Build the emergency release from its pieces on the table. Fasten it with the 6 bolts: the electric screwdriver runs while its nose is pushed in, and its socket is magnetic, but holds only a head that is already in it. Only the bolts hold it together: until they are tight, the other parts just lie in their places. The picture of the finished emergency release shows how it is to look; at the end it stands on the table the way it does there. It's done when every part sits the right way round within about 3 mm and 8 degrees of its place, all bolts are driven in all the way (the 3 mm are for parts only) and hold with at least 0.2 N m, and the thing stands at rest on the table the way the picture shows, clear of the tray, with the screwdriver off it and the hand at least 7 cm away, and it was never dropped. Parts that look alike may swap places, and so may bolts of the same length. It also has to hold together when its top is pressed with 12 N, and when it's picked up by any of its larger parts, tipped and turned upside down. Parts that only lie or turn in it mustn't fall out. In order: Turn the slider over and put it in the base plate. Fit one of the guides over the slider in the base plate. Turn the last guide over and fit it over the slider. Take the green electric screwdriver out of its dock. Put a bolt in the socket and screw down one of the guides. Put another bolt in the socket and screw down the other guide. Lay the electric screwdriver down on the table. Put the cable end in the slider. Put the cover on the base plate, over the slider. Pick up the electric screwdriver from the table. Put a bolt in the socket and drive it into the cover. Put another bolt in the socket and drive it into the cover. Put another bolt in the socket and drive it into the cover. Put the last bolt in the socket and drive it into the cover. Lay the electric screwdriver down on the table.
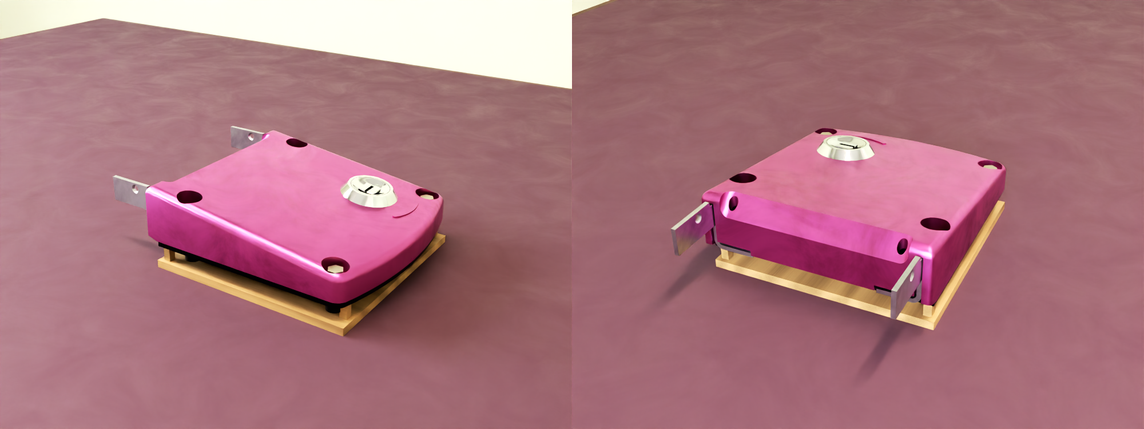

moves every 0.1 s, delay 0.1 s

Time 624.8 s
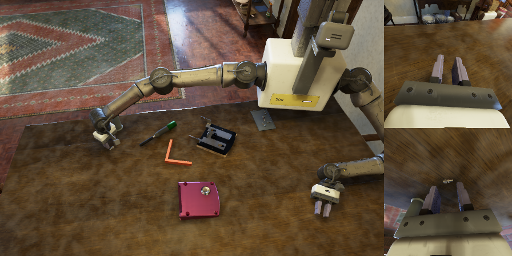C551 R393763445501600503445503416037e462693479 L623759351467527409406497533021e722735405

R499503500
hold
hold
hold
hold
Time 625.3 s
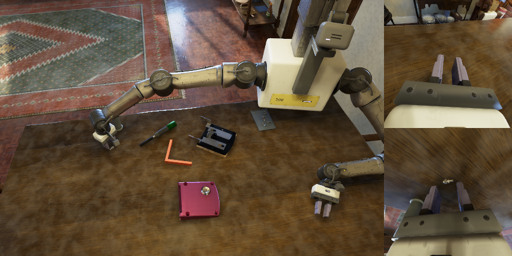C551 R393763445501600504445504417037e463694477 L623759351467527409406497533021e722735405

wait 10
R501502500
R501505500
R501513500
R501519500
R502520499
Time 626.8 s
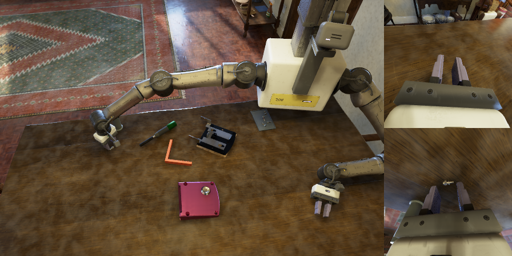C551 R393766445501600504445504417037e463695477 L623759351467527409406497533021e722735405

R501516499499500501500
R500510499
R500505500
R500502500
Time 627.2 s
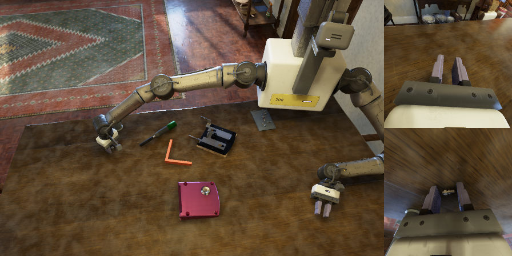C551 R393773445500600503445503417037e463698475 L623759351467527409406497533021e722735405

hold
hold
R500500500500500500476
hold
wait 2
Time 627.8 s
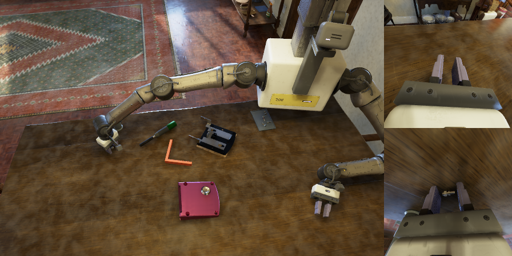C551 R393773445500600503445503417037e463698474 L623759351467527409406497533021e722735405

hold
hold
hold
hold
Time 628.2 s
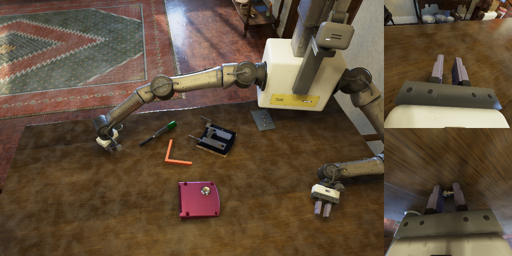C551 R393773445500600503445503417024e463698474 L623759351467527409406497533021e722735405

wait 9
R500498500
R500495500
R500489500
R499482501
R499475502
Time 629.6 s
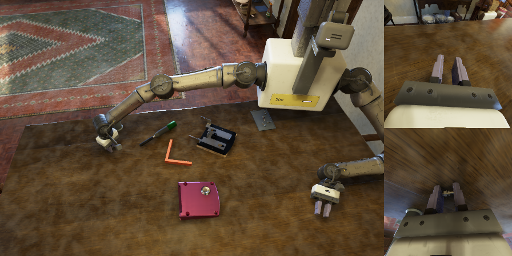C551 R393771445500600503445503417024e463697476 L623759351467527409406497533021e722735405

R499469506500501499500
R499462513500502499500
R498457520500503500500
R498456527500504500500
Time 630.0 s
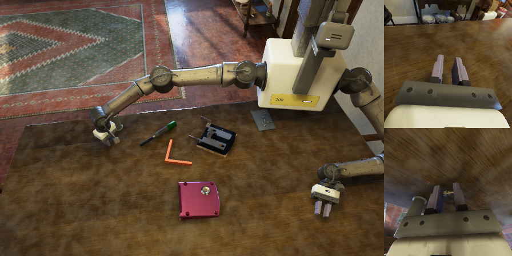C551 R393756448501600503443503418024e462688486 L623759351467527409406497533021e722735405

R499459530500506500500
R499465533500506499500
R499472536500506499500
R499479539500507500500e506490527
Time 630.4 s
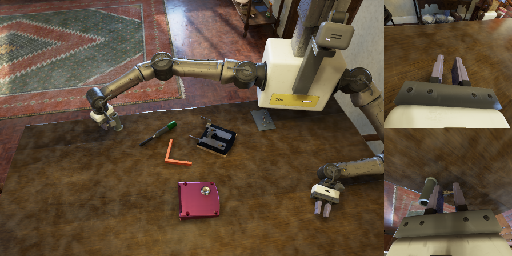C551 R393741459501600503438503422024e463682496 L623759351467527409406497533021e722735405

R498485542500507500500 Le500500500
R498492546500508500500e506494525
R497499548500508500500
R497513547501508500500
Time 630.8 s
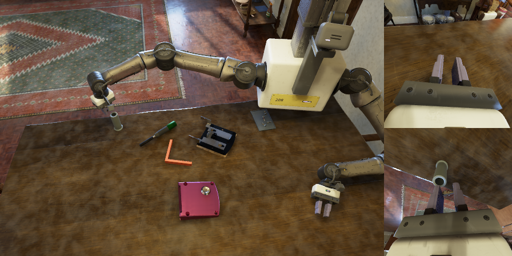C551 R392734477501600503430503429024e466677506 L623758351467526409406497533021e722735405

R497519546501508500500
R497528538500506500500
R497531530500505500500
R497530522500504500500
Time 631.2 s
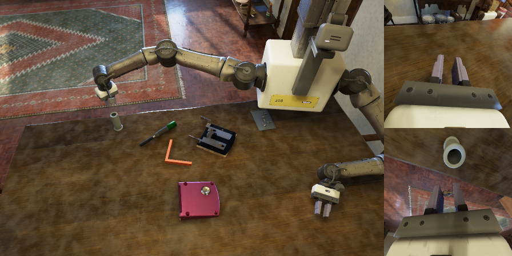C551 R391744497502600503422503437024e468680513 L623759351467527409406497533021e722736404

R498525515500503500500
R499516509
R499508504
hold
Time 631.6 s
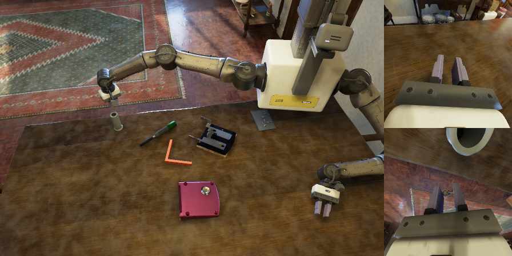C551 R391752502502600502420503440024e467683512 L623759351467527409406497533021e722736404

hold
hold
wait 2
B496499498
B487497494
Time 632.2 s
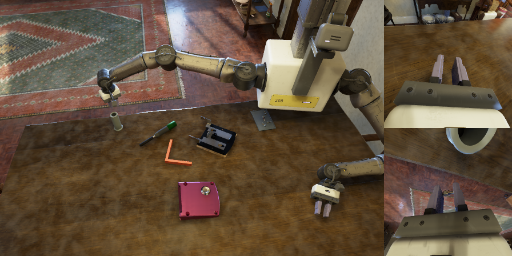C551 R390753503502600503420503440024e467684511 L623759351467527409406497533021e722736404

R500500502 B476494489
B466491485
B457489480
B449486476
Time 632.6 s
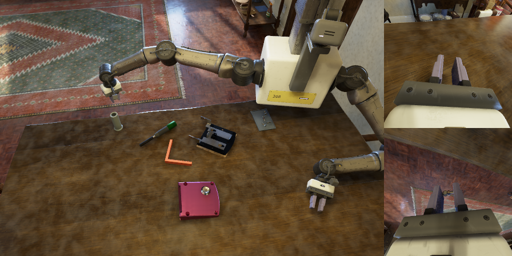C551 R390753522502600503418503443024e467684531 L617759362464527411407497537021e716736414

B442483474
B437480472
B435478470
B435477469
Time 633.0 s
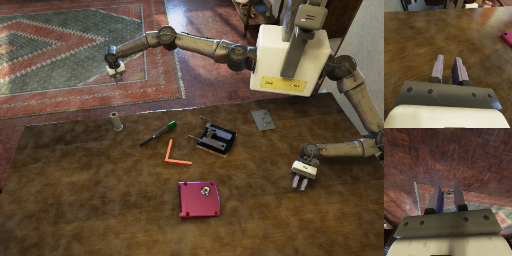C551 R389753558502600502414503448024e466684559 L605759384458527413410497543021e709736427

B436476469
B438474470
B443474472
B449476475
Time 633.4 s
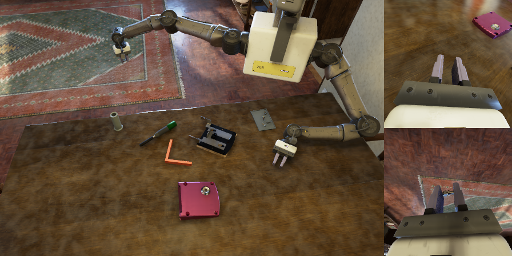C551 R390753607503600502410503456024e467684601 L589759414451527417414497551021e696736447

B456479478
B464482482
B474486487
B484491492
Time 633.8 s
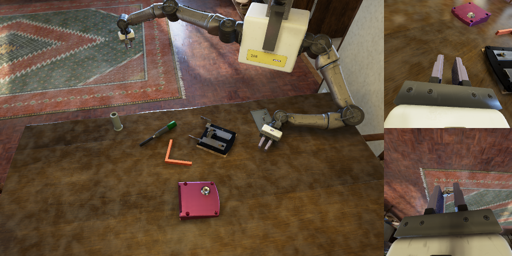C551 R392753643503600502407503462024e468684631 L578759437445527421417497556021e687736463

hold
hold
hold
hold
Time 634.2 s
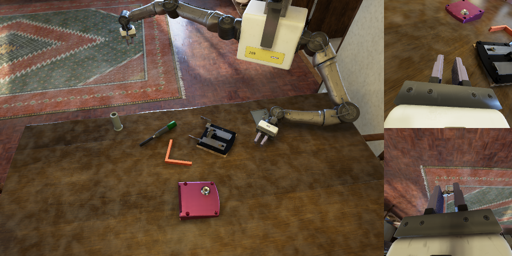C551 R392753649503600502407503464024e468684637 L575759441444527421418497557021e684736466

hold
hold
hold
hold
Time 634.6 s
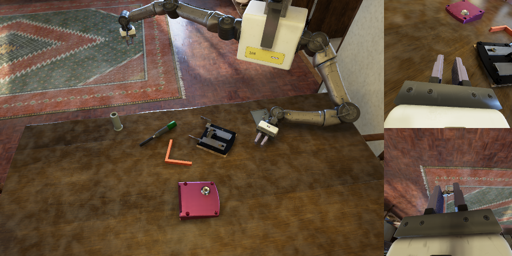C551 R392753650503600502407503464024e468684637 L575759441444527422418497557021e684736466

hold
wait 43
R501500498500499500500
R504499495500498500500
R510500486500495500500
